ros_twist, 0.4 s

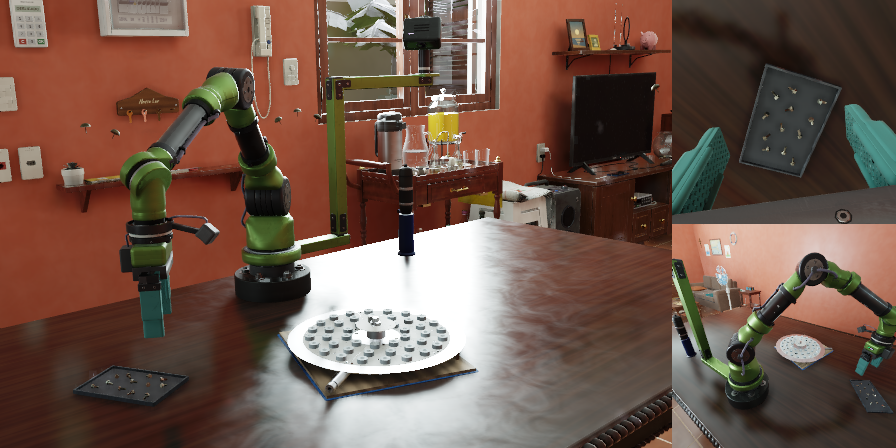R 293 -394 873, 0 -1 -100, 86 -50 1, 94. Camera 1256 -786 1228, -77 60 -21, 62 79 -3

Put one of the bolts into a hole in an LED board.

twist: {linear: {x: -0.005, y: -0.009, z: -0.018}, angular: {x: 0.01, y: 0.00, z: 0.03}}
gripper: {position: 0.094}
